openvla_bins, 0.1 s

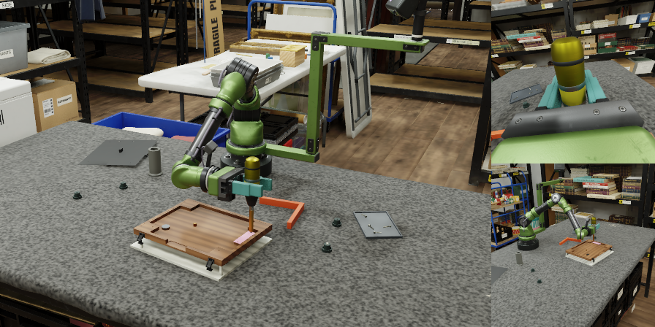R 40 57 1389, 90 13 -42, -44 25 -86, 43. Camera 731, 1 -93 -36

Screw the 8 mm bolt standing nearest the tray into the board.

128 128 129 128 128 128 92
